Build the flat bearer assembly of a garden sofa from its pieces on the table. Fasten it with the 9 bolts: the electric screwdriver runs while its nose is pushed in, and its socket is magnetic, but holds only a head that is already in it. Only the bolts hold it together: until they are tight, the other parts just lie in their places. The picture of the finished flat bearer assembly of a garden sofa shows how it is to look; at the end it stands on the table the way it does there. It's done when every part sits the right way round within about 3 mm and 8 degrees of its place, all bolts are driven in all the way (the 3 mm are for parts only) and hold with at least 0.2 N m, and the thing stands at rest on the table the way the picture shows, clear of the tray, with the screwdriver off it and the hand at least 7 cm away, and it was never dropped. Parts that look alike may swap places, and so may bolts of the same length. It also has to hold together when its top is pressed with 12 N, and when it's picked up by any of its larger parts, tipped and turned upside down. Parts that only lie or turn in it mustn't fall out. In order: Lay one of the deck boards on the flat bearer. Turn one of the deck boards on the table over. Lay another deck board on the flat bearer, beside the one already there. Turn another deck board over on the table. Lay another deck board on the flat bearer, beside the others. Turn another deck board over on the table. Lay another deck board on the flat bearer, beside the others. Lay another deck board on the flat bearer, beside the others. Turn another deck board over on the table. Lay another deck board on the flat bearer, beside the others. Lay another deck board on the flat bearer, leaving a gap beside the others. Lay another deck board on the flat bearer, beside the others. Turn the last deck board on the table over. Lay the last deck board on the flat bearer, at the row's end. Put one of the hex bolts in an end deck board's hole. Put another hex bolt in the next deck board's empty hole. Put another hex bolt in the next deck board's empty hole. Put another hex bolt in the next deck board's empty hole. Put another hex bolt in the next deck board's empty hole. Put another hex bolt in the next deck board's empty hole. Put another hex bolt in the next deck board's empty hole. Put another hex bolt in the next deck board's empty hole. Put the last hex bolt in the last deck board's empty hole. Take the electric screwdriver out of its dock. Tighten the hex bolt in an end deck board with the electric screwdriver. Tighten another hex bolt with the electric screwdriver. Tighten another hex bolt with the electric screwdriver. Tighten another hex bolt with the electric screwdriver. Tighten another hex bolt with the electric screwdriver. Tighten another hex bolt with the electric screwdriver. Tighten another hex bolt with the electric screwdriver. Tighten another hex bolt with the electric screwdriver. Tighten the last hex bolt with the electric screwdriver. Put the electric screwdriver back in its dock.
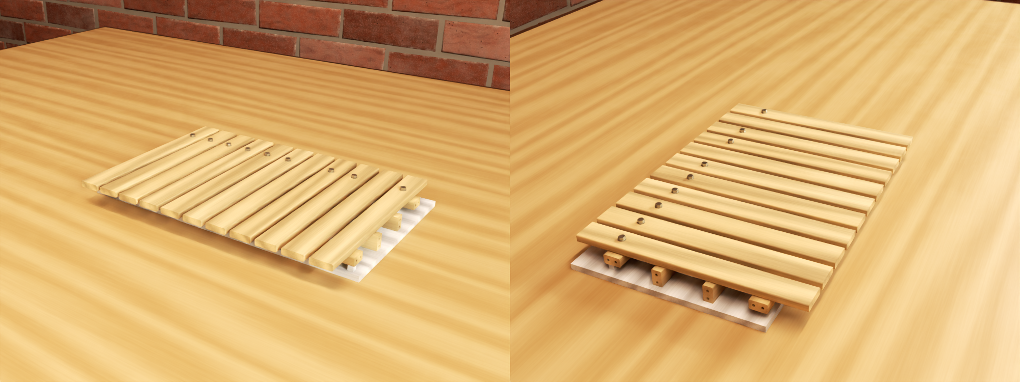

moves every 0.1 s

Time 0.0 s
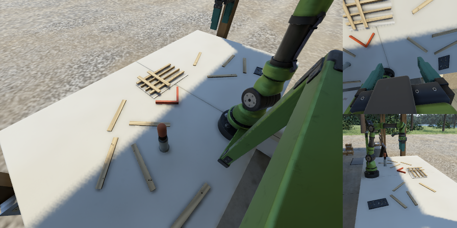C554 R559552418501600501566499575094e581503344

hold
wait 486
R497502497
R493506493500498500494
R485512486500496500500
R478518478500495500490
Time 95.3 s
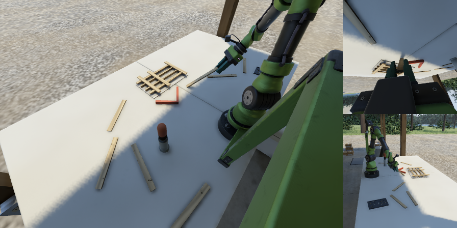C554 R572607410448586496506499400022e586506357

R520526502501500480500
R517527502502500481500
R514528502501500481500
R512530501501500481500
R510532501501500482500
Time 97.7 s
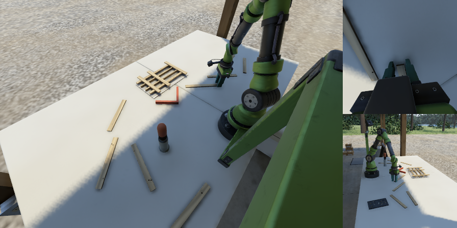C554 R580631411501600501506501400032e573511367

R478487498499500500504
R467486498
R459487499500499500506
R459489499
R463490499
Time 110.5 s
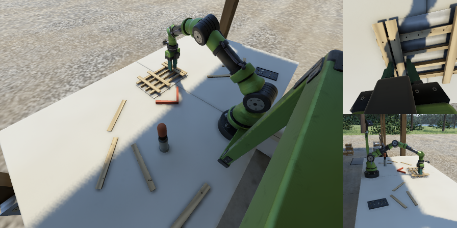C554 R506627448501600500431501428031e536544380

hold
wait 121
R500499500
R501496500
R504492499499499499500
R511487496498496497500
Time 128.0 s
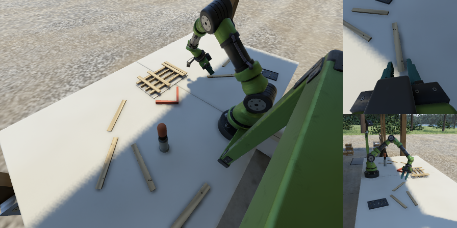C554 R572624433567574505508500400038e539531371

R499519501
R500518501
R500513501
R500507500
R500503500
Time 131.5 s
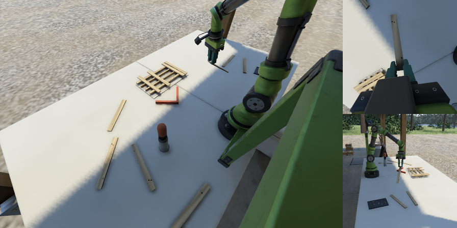C554 R561595416514599507544500410022e573504347

R485481475493489513500
R483482474492489513500
R483483474492489513500
R482484473491489512500
R482486472491489512500
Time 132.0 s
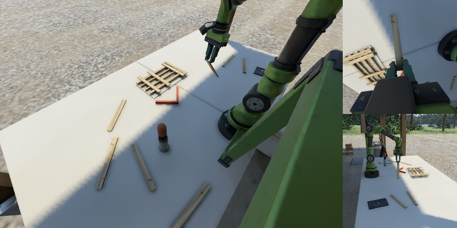C554 R552586402490599493561500421022e583502338

R482487473490488511500
R482489473490488511500
R482490473489489511500
R482492472489489510500
R483494472489489510500
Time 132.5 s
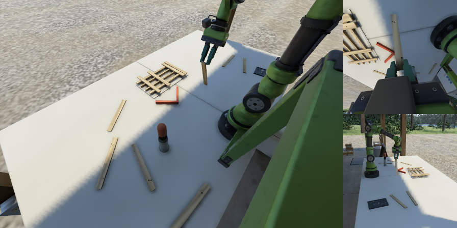C554 R544581388476593473575500434022e585502336

R483495472488489509500
R483496474487489509500
R484498475487489508500
R485500476487489508500
R485501476487488508500
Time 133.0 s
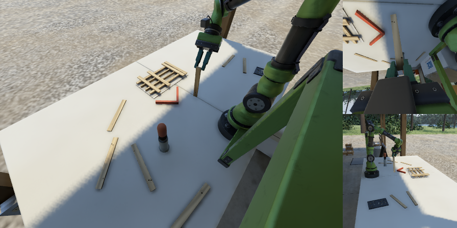C554 R534579373471578444588499453022e580502340

R485503477487488507500
R487506478486489506500
R489509480486489505500
R491513483487489505500
R492515487488490504500
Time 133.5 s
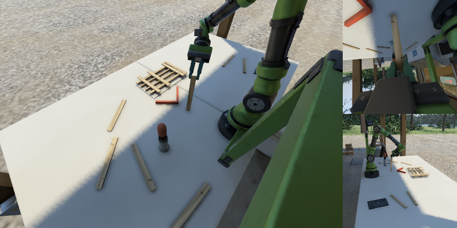C554 R528584362478558422596500473022e569505349

R495516498493492502500
R499515514501494499500
R504516529510496498500
R508520539517498496500
R510521544520500496500
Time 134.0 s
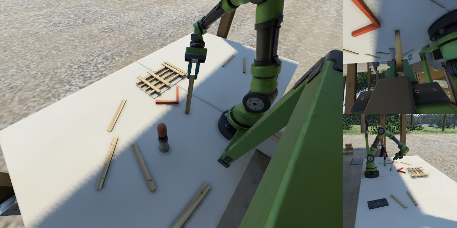C554 R529591375486566426598499481022e562510357

R510522544521500496500
R508523540521500496500
R507524537520501496500
R506526533520501496500
R507528530520501496500
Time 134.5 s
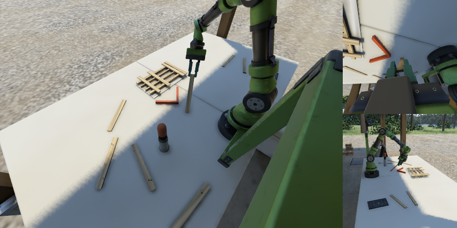C554 R533604394491588453598499481022e559512359

R507531525520500496500
R507534521520500496500
R505535517519500496500
R504535514518500496500
R503534510517500496500
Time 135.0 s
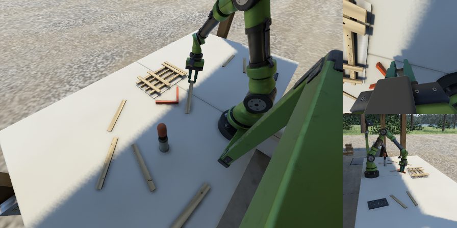C554 R536623404498599485598499481022e554513358

R502532506515500497500
R501526503511500498500
R500518502507500498500
R499510501505500499500
hold
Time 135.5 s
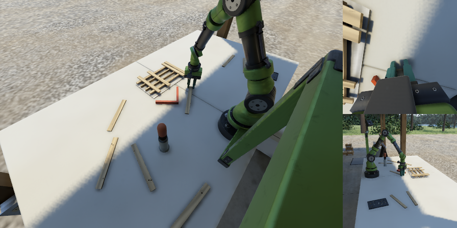C554 R536633406501600501598499481022e549516358

hold
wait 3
R500500500500500500515
R500500500500500500510
hold
hold
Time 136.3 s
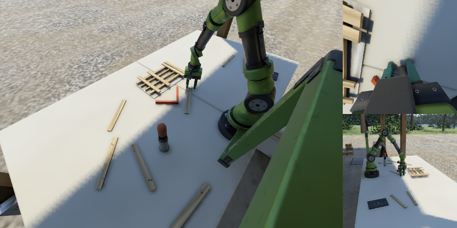C554 R536633406501600501598500481037e549515358

R500499500
R500496498
R499492493
R496488484
R494486475500500500504
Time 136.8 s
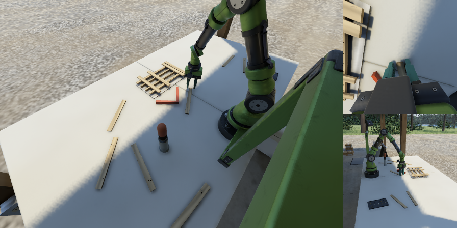C554 R535630402501600501598500481032e551513354

R492487466
R492488461499500500506
R493490461
R494492466
R495494476
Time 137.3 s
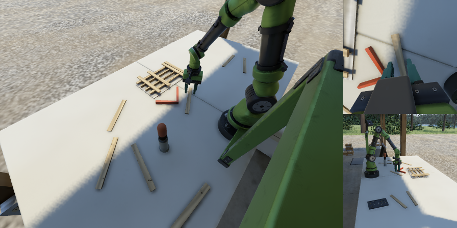C554 R531624383500600501598500481038e559507342

R497496486
R499499494500500500500
R500500498
hold
hold
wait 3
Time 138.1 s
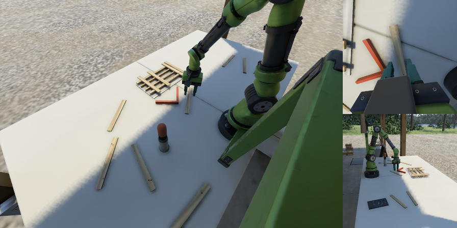C554 R531623380500600501598500481038e561506340

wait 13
R500502499
R499505499500500500497
R499509498500500500507
R500514498500500500505
R501517497e484507503
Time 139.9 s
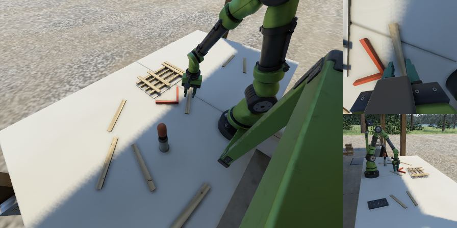C554 R530626379500600501598500481035e558507341

R501517498500499500500
R500513498
R500508499
hold
R500501500
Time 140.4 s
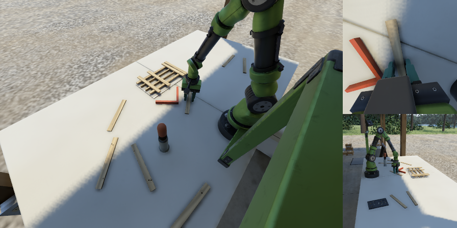C554 R531632378501600501598499482033e553510342

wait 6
R500501500
hold
hold
hold
hold
hold
R500500500500500500479
hold
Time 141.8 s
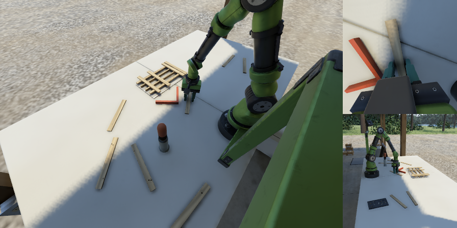C554 R531633378501600501598500482032e552510342

hold
hold
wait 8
R500498500
R499494500
R498488504500499500500
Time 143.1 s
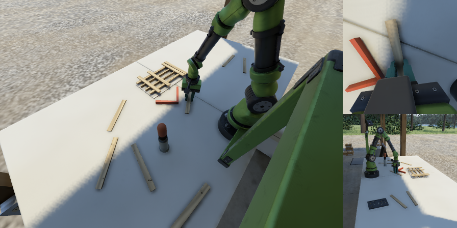C554 R530632378500600501598500482022e553509342

R495481511500496500500
R492478519500493500500
R489479530500489500500
R486482537500486500500
R483485539500483500500
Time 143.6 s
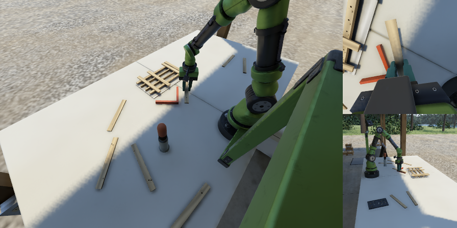C554 R526621390500600500600500497022e555509344

R482488539500482500500
R482490540500482500500
R482492540501482500500
R481493540501482501500
R481495539500482501500
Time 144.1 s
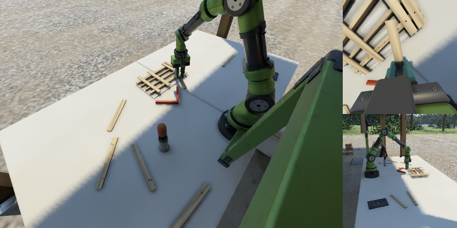C554 R516616412501600501595499530022e548515355

R481498539500482500500
R482500539501482500500
R483502539501482500500
R484505538500482501500
R484509536500483501500
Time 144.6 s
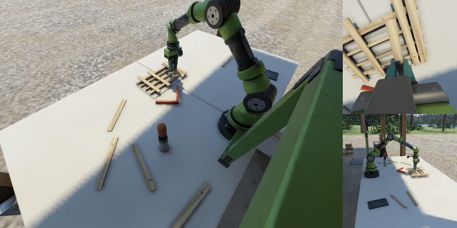C554 R506616432501600500580499560022e541528371

R486512531501486501500
R490515522501490500500
R494514514501494500500
R497510506
R499506502
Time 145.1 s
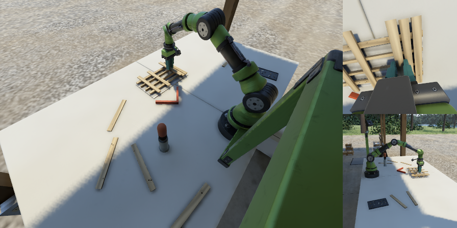C554 R502623443501600501569499572022e539539380

hold
hold
hold
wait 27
R500501500
R500503500
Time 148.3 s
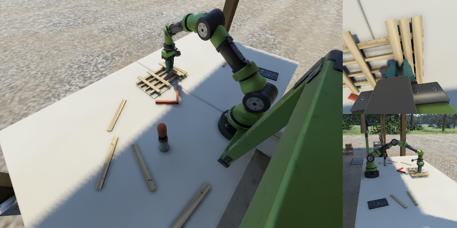C554 R502624443501600501569499572022e539539380

R501505499
R501506499
R500505499
R500503500
hold
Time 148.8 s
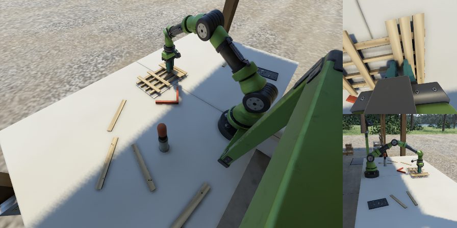C554 R502626443501600501569499572022e538540380

hold
R500500500
hold
hold
hold
R500500500500500500515
R500500500500500500508
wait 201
R499498500
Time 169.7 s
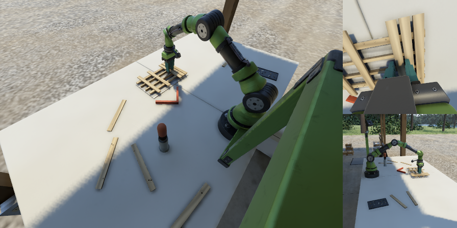C554 R502626443501600501569499572030e538540380

R498494499
R491490495
R481488489501500501500
R470488482501501502500
R461491476501502502500
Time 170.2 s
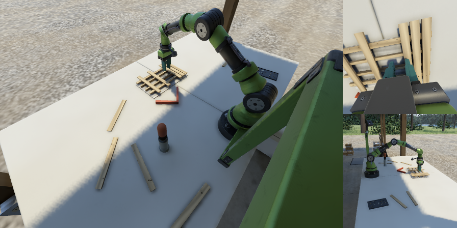C554 R496622439500600502569499572030e536538377

R456494472502502502500
R456497470502501502504
R458497468502502502500
R460496465502502502500
R461496464503502503500e484501475
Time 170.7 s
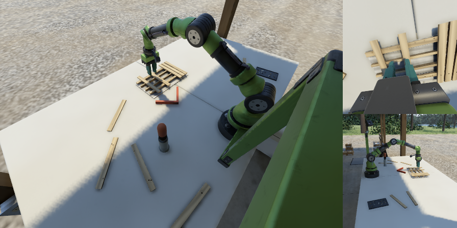C554 R472619421496600506572499569030e528540367

R462497464503501503505
R463497463502501502500
R465497461502502502500
R467498459502502503500
R469498457503502503500
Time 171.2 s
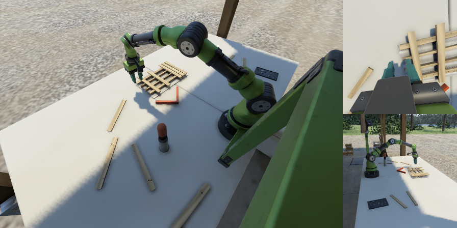C554 R452617401491599511574499567035e521542354

R471498456503502503503
R473499455503502502500
R476499454502502502495
R479499452502501503496
R483498451503501503500
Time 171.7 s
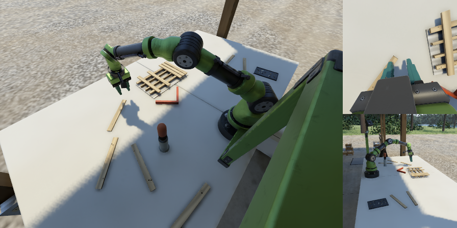C554 R438617376487598516577499564036e517543340

R489499451503502502500
R494499450503502502500
R497500449503502503500
R501500449503502503500
R506500450503502502500
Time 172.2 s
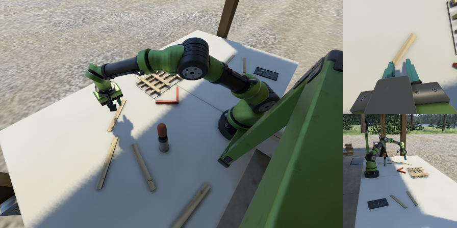C554 R435616349483596523579500561034e519539323

R510500450503502502504e512488476
R513499450502502502500e514486484
R515499450502502502500e513486487
R517500451503502502500e512489488
R519501452503502502500e512490488
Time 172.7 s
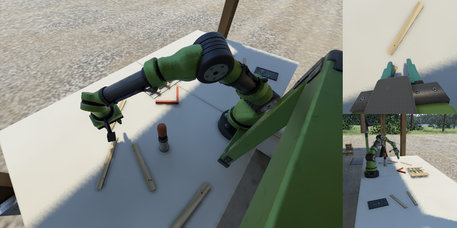C554 R442616322480594528581500559038e526532313

R522501452503502502500e511490491
R525501454503502501503
R528501456502502501500
R530501457502502502500
R531501457503502502500
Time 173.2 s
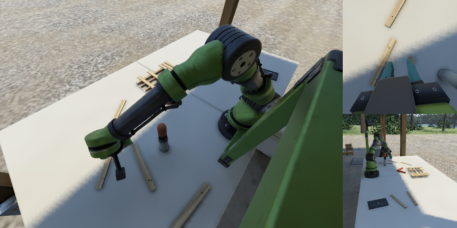C554 R456616298477592533583500556041e532528309

R533501458503502501496
R534502460502502501497
R535503463502502501500e498502499
R535503465503502501500e496505498
R532505468503502502500e494508496
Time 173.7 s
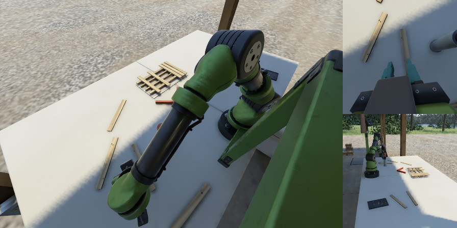C554 R474617277476589538585500553037e532528307

R528508473e493510494
R520510482501501500500e493510496
R511509490
R504506496500500500500
Re497503501
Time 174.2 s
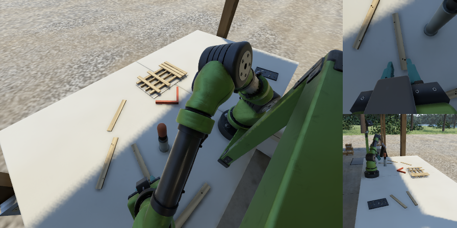C554 R484621268475588540585501552038e529532305

hold
hold
hold
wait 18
R502504500
R503508500e495505502
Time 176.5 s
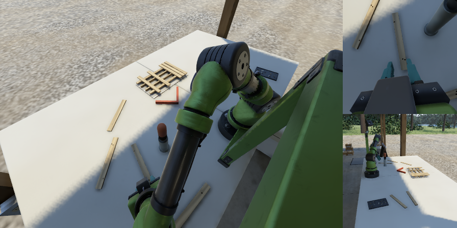C554 R484622268475588540585501552038e529532305

R505514500e490510504
R505518501e488513505
R504519501e488514504
R503516500e489514504
R502511500
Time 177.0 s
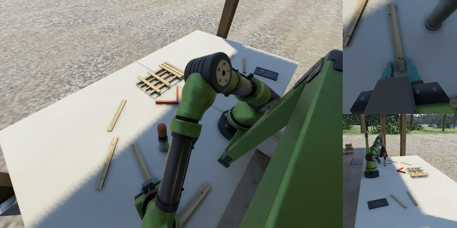C554 R486630268475588540585501552038e523539308

R501506500e494507503
hold
hold
R499500500500500500462
hold
